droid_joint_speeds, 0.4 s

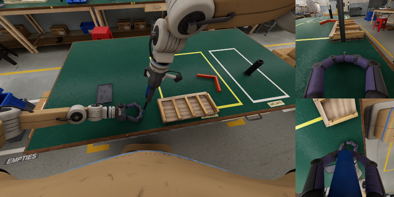R joints 117 2 -100 98 -66 23 20, 343 -5 165, -3 18 -98, -98 16 6, 24, tips 0 -20 146, 0 21 147. L joints 50 44 -96 103 -1 13 133, 335 30 12, 15 -94 -29, -99 -15 -2, 0, tips 0 7 129, 0 -6 130. Torso joints 420. Base. Head 0 57. Camera 99 2 515, 54 0 -84, 0 -100 0

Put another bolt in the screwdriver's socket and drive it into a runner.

[0.00, 0.00, 0.00, 0.00, 0.00, 0.00, 0.00, 0.93, 0.000, 0.000, 0.000, 0.000, 0.000, 0.000, -0.17, -0.11, 0.05, -0.19, 0.17, 0.22, -0.02, 1.00, 0.000, 0.000, 0.000, 0.000, 0.000, 0.000, 0.000, 0.000, 0.000, 0.000, 0.00, 0.00]
